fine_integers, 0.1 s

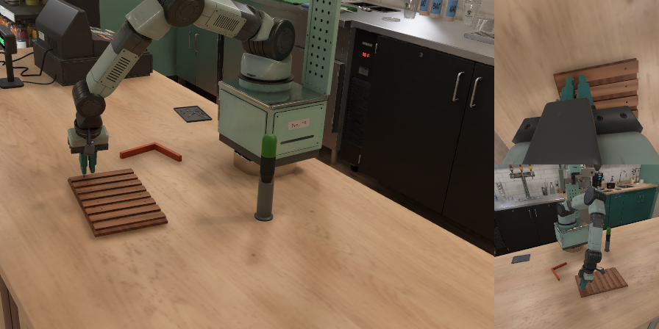R 508 -123 50, -5 -29 -96, -99 17 0, 11. Camera 1018 1282 736, -54 -73 -41, -82 57 6
50797,-12336,4969,18722,-22154,2850,1099

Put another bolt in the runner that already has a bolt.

47737,-14153,5693,18508,-23103,2110,1099
